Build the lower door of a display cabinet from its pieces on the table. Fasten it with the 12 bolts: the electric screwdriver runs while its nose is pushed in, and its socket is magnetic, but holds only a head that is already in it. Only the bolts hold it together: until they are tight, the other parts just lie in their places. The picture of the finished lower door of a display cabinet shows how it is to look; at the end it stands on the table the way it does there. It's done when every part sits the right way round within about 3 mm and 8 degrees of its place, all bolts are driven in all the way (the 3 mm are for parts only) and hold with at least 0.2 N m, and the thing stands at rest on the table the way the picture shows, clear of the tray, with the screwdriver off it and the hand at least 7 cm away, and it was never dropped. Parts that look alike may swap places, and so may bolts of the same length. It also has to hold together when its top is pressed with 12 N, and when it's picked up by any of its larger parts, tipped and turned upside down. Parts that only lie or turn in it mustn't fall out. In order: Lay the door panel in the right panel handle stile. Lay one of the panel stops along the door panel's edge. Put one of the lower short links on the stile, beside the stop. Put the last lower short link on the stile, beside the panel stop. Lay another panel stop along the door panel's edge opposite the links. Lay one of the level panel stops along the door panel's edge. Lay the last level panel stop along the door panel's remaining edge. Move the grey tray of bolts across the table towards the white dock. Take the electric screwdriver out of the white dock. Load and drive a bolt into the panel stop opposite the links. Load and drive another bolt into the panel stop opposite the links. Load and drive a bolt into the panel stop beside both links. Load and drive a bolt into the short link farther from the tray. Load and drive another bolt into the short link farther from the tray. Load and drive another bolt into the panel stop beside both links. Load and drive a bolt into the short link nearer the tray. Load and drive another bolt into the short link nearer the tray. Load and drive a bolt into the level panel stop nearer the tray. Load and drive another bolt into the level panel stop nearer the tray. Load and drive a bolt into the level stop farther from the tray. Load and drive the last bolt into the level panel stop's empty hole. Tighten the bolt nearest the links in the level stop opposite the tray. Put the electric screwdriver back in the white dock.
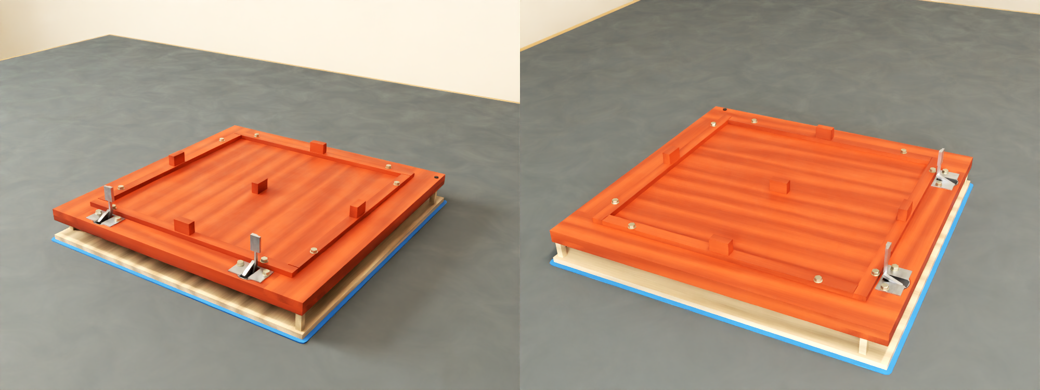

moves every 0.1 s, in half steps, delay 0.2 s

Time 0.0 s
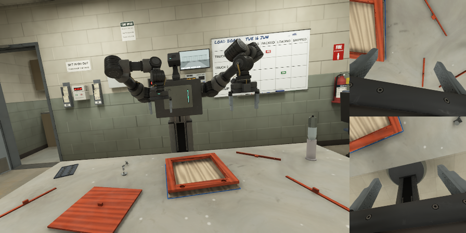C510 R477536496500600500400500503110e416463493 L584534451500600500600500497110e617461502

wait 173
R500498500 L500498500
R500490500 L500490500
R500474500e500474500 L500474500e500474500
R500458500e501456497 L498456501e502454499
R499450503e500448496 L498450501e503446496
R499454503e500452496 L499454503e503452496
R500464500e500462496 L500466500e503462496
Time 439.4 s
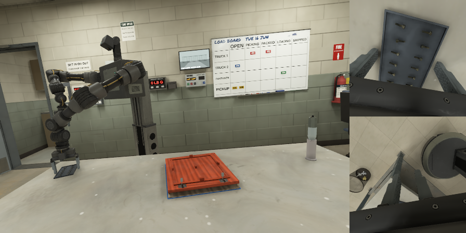C510 R285555560500600500560500580028e253453601 L328608481500600500594500534110e377502477

L503500501500500500460
L503500501500500500490
L503500501500500500490
L503500501500500500490
hold
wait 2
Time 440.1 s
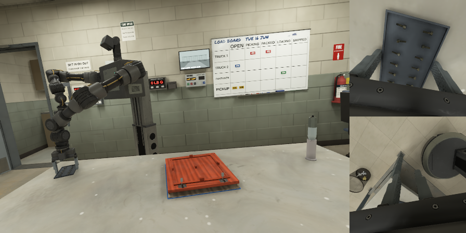C510 R285555560500600500560500580028e253453601 L328608481499600500594501534096e377502477

hold
hold
hold
hold
hold
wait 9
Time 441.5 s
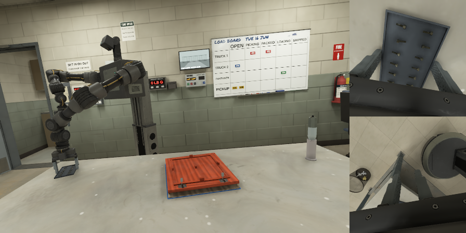C510 R285555560500600500560500580028e253453601 L328608481500600500594500534096e377502477

L500500500500500500500
hold
hold
hold
hold
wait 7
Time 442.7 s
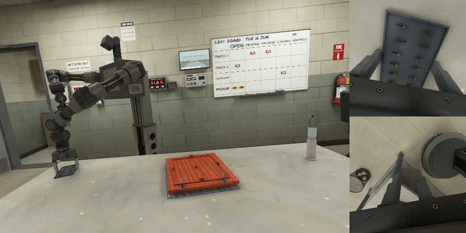C510 R285555560500600500560500580028e253453601 L328608481500600500594500534096e377502477

hold
hold
hold
hold
hold
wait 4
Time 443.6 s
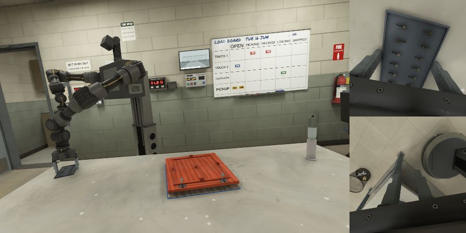C510 R285555560500600500560500580028e253453601 L328608481500600500594500534096e377502477

hold
hold
hold
hold
hold
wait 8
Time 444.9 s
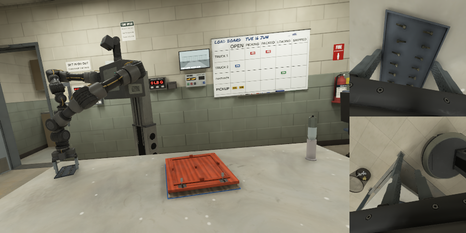C510 R285554560500600500560500580028e253453601 L328608481500600500594500533096e377502477

hold
hold
hold
hold
hold
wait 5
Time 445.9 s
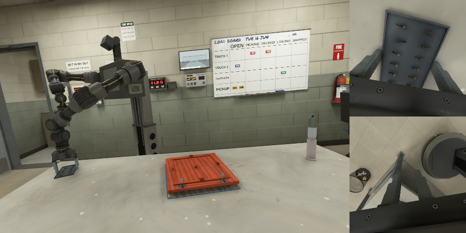C510 R285555560500600500560500580028e253453601 L328609481500600500594500533096e377502477

hold
hold
hold
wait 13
L500496500
L498494501
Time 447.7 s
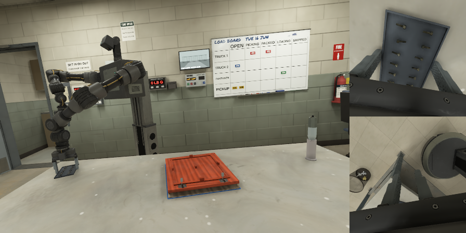C510 R285554560500600500560500580028e253453601 L328609481500600500594500533096e377502477

L498486501
L498474501
L500458500
L500444500
L498434501
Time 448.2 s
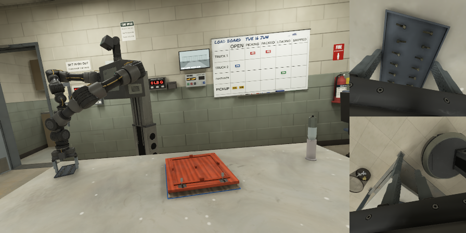C510 R284555560500600500560500580028e253453601 L328607481500600500594500534096e378501476

L498428501
L496434502
L498442501
L501456502
L501464502
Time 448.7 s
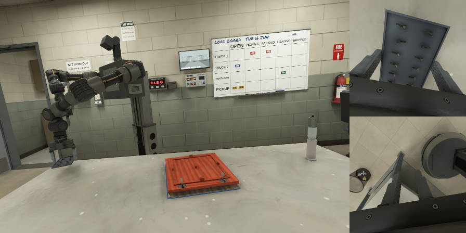C510 R284555560500600500560500580028e253453601 L328591481500600500594500534096e379490469

L503480501
L500488500
hold
hold
hold
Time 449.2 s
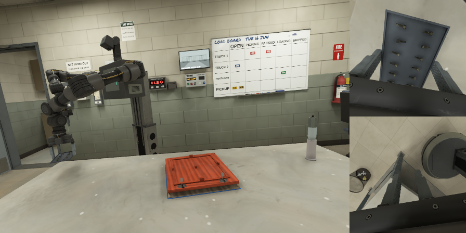C510 R285555560500600500560500580028e253453601 L328586481500600500594500534096e380487468

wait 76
R502500499 L504492500 B500500504
R504500494500498500500 L507492497 B500500509
R505498487500496500500 L514494491500496500500 B500500514
R508498483500496500500 L518494487 B500500519
R509498482500496500500 L521494488500496500500 B500500523
R509498482500496500500 L520494491500496500500 B500500528
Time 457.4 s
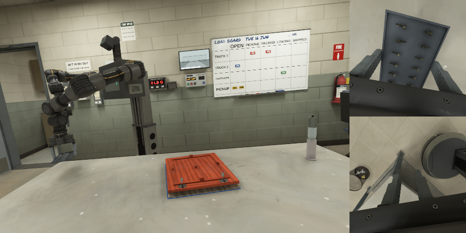C510 R286555556500600500557500582028e253453596 L331586479500600500593500537096e384487466

R508498483500496500500 L520494491500494500500 B500500533
R508500483500496500500 L523494492500494500500 B500500538
R510500484500494500500 L521494492 B500500542
R512498483 L521494492500496500500 B500500547
R510498484498496501500 L519494493500496500500 B500500550
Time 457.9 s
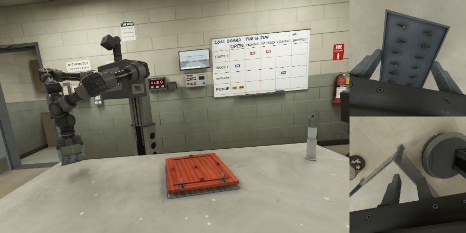C510 R293555539500600500544500590028e256453575 L350586469500600500586500551096e403487462

R509498487498496501500 L520492495500496500500 B500500554
R510498489500496500500 L519492498500496500500 B500500558
R513498490500496500500 L517492499498496501500 B500500562
R511498490 L519494498498496501500 B500500565
R512498492500496500500 L517494499500496500500 B500500568
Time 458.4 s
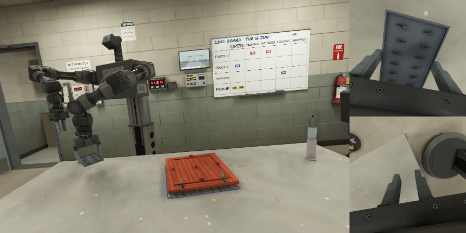C510 R309555514500600500522500598028e265453543 L381586460500600500572500569096e434487463

R512498492 L514494502 B500500571
R511500495498496501500 L514494502500498500500 B500500574
R509500496 L514494502500498500500 B500500576
R510498498500498500500 L512492503500496500500 B500500580
R512498497500498500500 L512492506 B500500582
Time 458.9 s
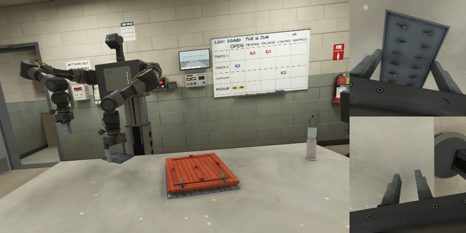C510 R339555488500600500489500599028e292453500 L424586459500600500547500588096e478487479

R510498498 L513492505 B500500583
R508498498500498500500 L512494506500498500500 B500500585
R506498499500498500500 L507494506 B500500585
L503494505499498498500 B500500587
R504500503 L502492504 B500500587
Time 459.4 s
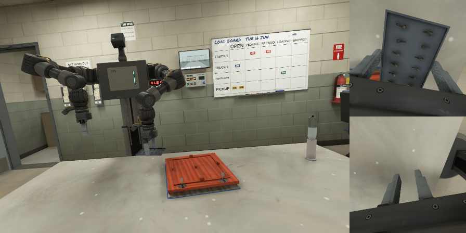C510 R373555474500600500461500592028e321453475 L464586472500600500519500598096e507487503

R504498503500498500500 L502492504 B500500589
R504498503 L502492504 B500500588
B500500588
B500500587
R496498502 B500500586
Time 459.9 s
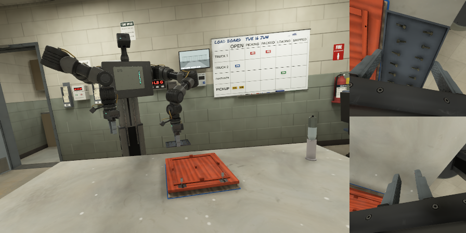C510 R415555471500600500432500574028e365453455 L501586498500600500485500599096e531487541

R494498501 L496492497 B500500586
R494498501 B500500585
R494500501500502500500 L496494495 B500500581
R490500498 L493494494500502500500 B500500579
R489498496499502498500 L491492491 B500500578
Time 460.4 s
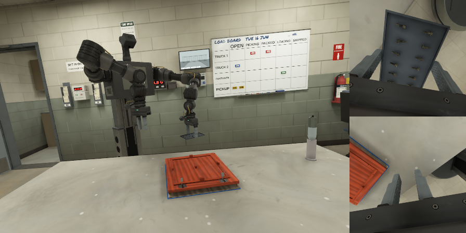C510 R457555482500600500411500546028e420453450 L528586538500600500452500587096e542487593

R489498496499502498500 L494492492500502500500 B500500576
R489498496 L496492491 B500500573
R489500496500502500500 L498494490500502500500 B500500569
R490500494500504500500 L497494488500504500500 B500500565
R489500490500504500500 L495492485 B500500564
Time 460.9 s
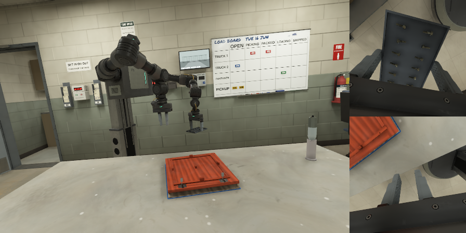C510 R482555498500600500403500523028e451453456 L538586569500600500432500573096e538487622

R486498489500504500500 L495492485499502498500 B500500559
R486498489 L497492484499504498500 B500500556
R488498488500504500500 L499494483 B500500551
R488498488 L500494480500504500500 B500500546
R489500485500504500500 L500492480500504500500 B500500543
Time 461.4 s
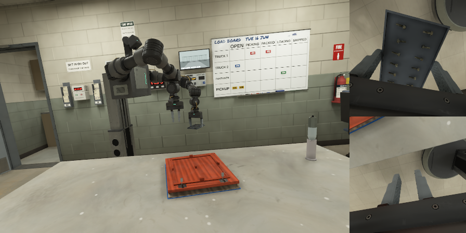C510 R501555518500600500400500501028e483454471 L540586599501600500418501557096e526487653

R489500485500504500500 L500492480500504500500 B500500539
R487500486500504500500 L500492482500504500500 B500500534
R486498484499504498500e490492489 L499494479500504500500 B500500529
R487498482499504498500 L501494479502504499500 B500500524
R489498481500504500500 L502492477502504499500 B500500520
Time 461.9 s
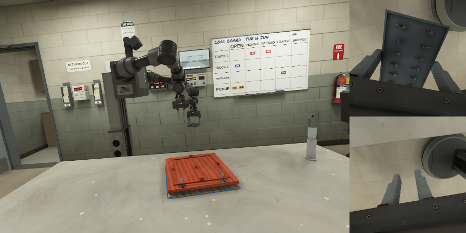C510 R509555529500600500401500490028e498453480 L538586615500600500412500547096e517488664

R489500481500506500500 L502492477500506500500 B500500515
R487500482500506500500 L502494477 B500500509
R487500482500504500500 L502494477500504500500 B500500504
R487498482500504500500 L502494477499504498500 B502500501
R489500485500504500500 L500494482499504498500 B508500500
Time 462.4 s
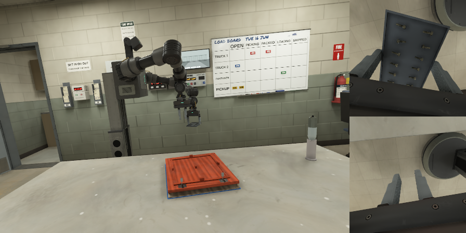C510 R510555531500600500401500489028e501453480 L538586617500600500411500545096e514488664

R494500492 L500494487500504500500 B515500500
R500502496 B521500500
B528500499
L503496501 B535500499
B541500500
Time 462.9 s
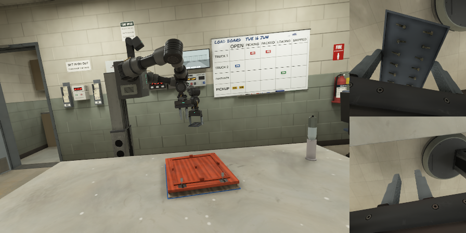C510 R514554528501600500400501491028e505453478 L544586613501600500412501548096e520488661

B547500500
B551500500
B556500500
R503500501 B560500500
B564500500
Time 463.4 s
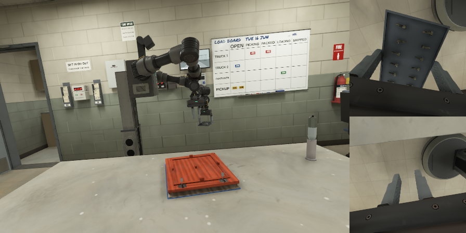C510 R540555528500600500400500491028e534453477 L570586613500600500412500548096e549488661

B567500500
B569500500
B570500500
B571500500
B571500500
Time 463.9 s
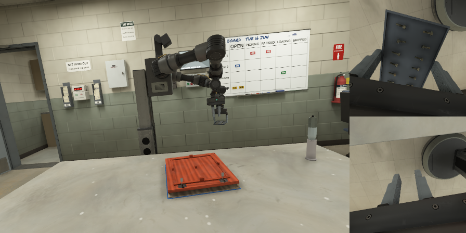C510 R572555528500600500400500491028e563453477 L602586613500600500412500548096e577488660

B571500500
B568500500
B566500500
B564500500
B560500500
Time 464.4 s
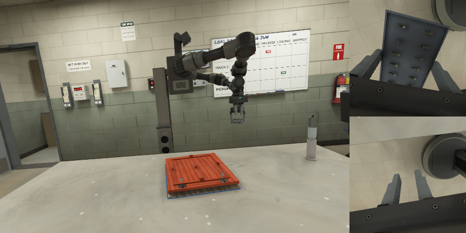C510 R610555527500600500400500491028e601453477 L640586612500600500412500548096e615488660

B556500501
B552500501
B546500500
B540500500
B534500500
